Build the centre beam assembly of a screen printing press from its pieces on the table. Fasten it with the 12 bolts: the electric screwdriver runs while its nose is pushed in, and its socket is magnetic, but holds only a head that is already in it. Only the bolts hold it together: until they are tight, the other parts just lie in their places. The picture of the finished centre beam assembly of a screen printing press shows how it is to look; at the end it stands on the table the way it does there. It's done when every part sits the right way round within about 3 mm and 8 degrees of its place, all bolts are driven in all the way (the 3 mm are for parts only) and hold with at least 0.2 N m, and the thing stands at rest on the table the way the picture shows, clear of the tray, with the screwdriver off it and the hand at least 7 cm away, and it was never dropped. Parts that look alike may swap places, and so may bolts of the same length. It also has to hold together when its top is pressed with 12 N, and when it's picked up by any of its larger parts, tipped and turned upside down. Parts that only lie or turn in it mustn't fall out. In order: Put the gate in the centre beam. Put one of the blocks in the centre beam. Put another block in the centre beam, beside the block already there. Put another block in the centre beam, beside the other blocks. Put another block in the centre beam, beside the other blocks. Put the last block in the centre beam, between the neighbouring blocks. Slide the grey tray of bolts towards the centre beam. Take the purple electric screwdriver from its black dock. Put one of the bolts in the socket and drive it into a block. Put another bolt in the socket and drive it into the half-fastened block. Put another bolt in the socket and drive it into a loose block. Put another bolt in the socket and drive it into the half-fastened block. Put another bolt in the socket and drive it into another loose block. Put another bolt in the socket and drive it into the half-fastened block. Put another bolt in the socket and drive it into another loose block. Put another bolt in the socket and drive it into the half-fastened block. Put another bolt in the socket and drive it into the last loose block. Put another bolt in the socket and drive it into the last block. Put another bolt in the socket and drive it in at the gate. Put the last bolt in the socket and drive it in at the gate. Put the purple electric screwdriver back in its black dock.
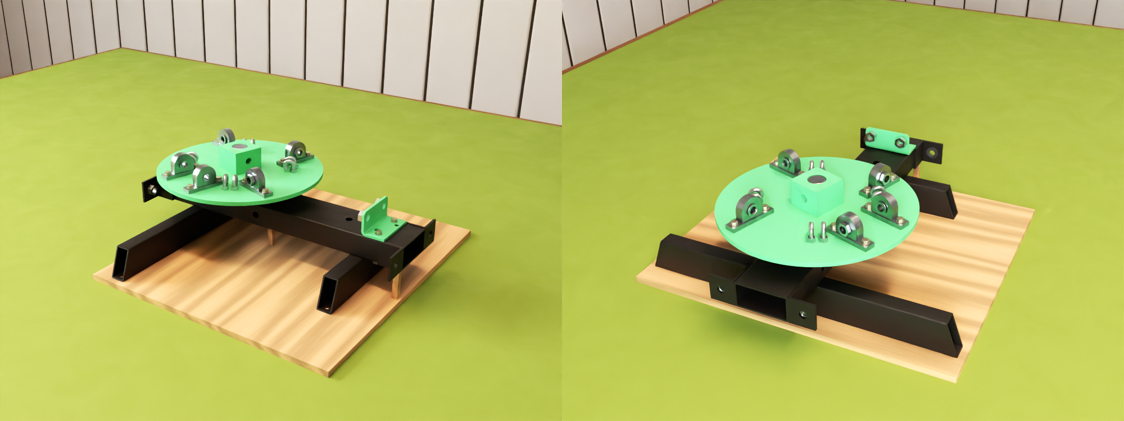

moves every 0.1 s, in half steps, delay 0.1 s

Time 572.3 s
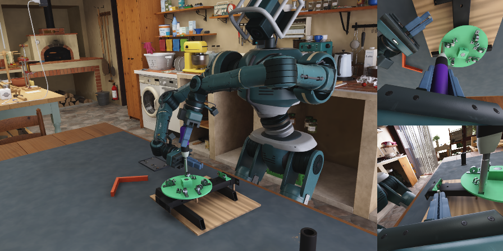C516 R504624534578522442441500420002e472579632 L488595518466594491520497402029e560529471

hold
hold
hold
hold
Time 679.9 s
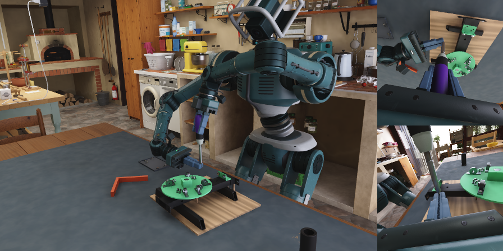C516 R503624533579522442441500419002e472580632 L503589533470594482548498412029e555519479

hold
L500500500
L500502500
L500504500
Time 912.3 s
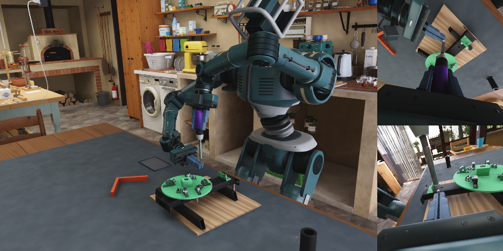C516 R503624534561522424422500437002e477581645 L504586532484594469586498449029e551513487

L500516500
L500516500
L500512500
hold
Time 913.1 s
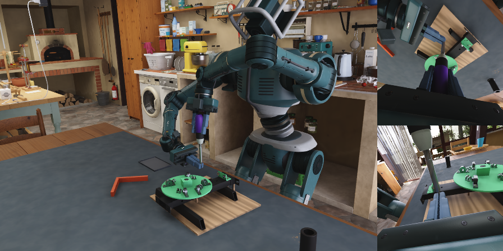C516 R503624534561522424422500437002e477581645 L504590532484594469586498449029e550516488

L501504499
L500504500
hold
hold
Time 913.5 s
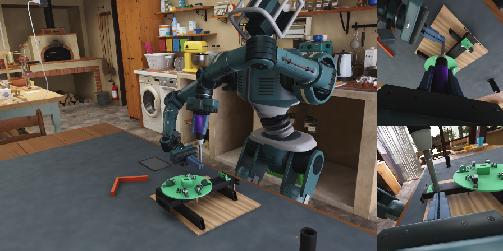C516 R503625534561523424422501437002e477581644 L504590532484594469586498449029e550516487

hold
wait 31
L500500500
L501498499
L501496499
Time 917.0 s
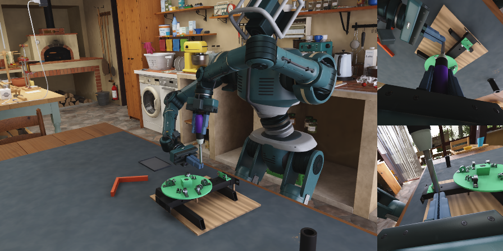C516 R503624534561523424422500437002e477581644 L504590532484594469586498449029e550516488

L501496499
hold
hold
L499500499
L499502499
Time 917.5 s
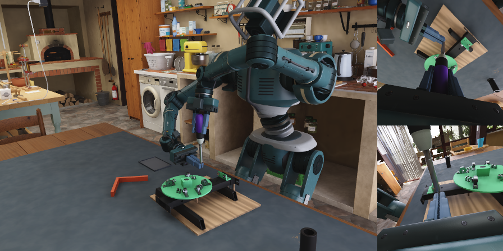C516 R503624534561522424422500437002e477581644 L504590532484594469586498449029e550515487

hold
L500502500
L500502500
L500502500
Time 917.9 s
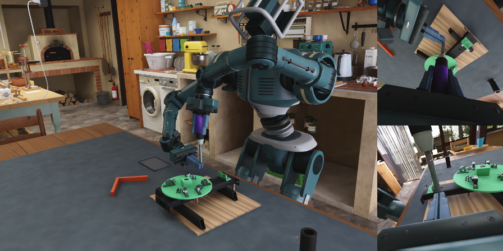C516 R503624534561522424422500437002e477581644 L504591532484594469586498449029e550516487

hold
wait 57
R500500500500500500515
hold
hold
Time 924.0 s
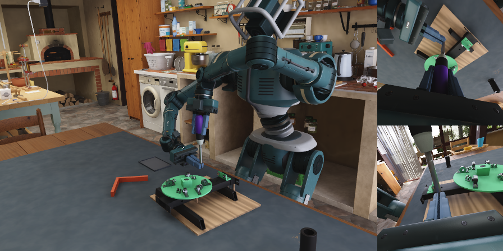C516 R503624534561522424422500437007e477581644 L504591532484594469586498449029e550516487

hold
R499500501 L501498501
R496498504 L501494501
R492496509 L506486500
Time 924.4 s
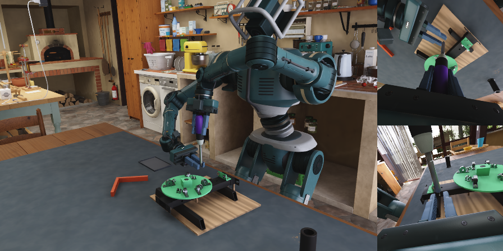C516 R503624534561522424422500437017e477581644 L504591532484594469586498449029e550516487

R485490516503500503500 L513478495
R476480524506500505500 L529476489
R466464531512500511500 L550476481
R458450534519500515500 L563484476
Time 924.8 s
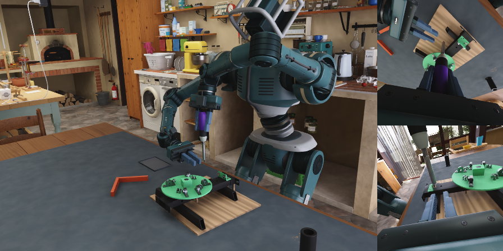C516 R499621538560526425422500437017e477578647 L508587530483594469586498449029e552514485

R452440535525500520500 L565500473e535484467
R446430535528500523500 L560518476
R442420537529500524500 L545530484499500499500
R442416539531500526500 L528538493
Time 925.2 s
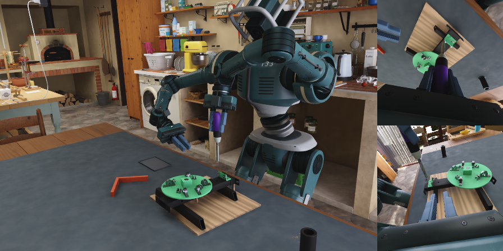C516 R489607546555548431422500438017e474562654 L521588525483594469586498449029e560511478

R442416539532500524500 L513536498
R445422536531500523500 L504530498
R450432531526500521500 L500520500
R460444526522500517500 L500512500
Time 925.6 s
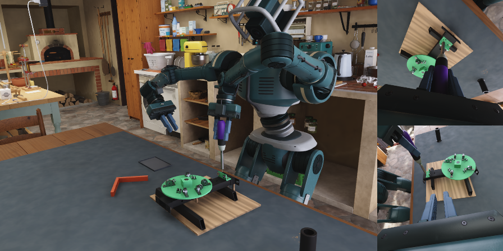C516 R477590554544571444422500438017e474550658 L523595524484593468586498449029e559514477

R471458520516498512500
R482474511510498507500
R493490505
hold
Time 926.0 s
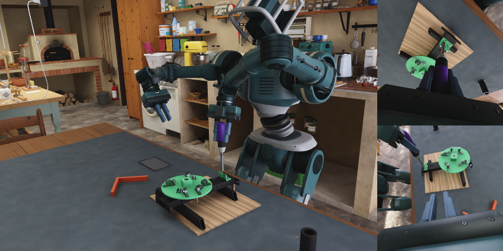C516 R471582557538579453422500437017e473547657 L523596524484593468586498449029e558515477

hold
hold
hold
hold
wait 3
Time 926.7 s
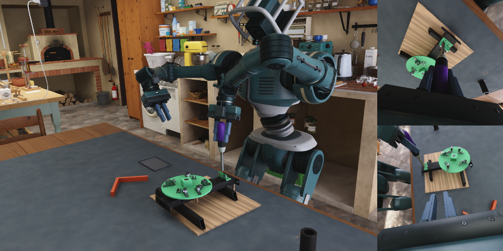C516 R471582558538579453422500437017e472546657 L523596524484593468586498449029e558515477

hold
hold
hold
hold
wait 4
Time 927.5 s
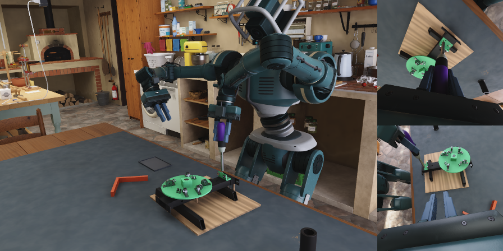C516 R472582558538579453422500437017e472546657 L523596524484593468586498449029e558515477

hold
hold
hold
hold
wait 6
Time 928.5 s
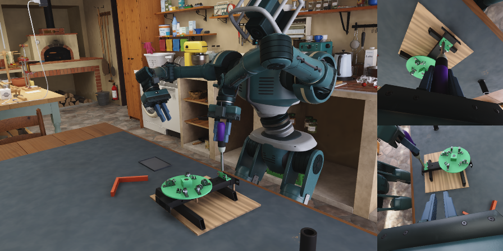C516 R472582558538579453422500437017e472546657 L523596524484593468586498449029e558515477

hold
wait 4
L500502500
L500506500
L500510500
